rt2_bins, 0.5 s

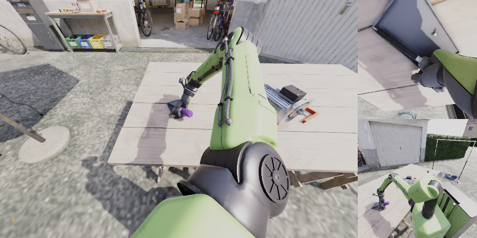R 427 -355 41, 15 97 -16, -24 -12 -96, 0, tips 26 60 120, 16 58 123, 6 38 71, -10 35 65. Base. Head -48 50. Camera 98 -57 523, 43 -48 -76, -74 -67 0

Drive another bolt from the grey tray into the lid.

0 127 129 129 131 132 133 255 128 128 128 128 128 128 128 128 128 128 128 128 128 128 128 128 128
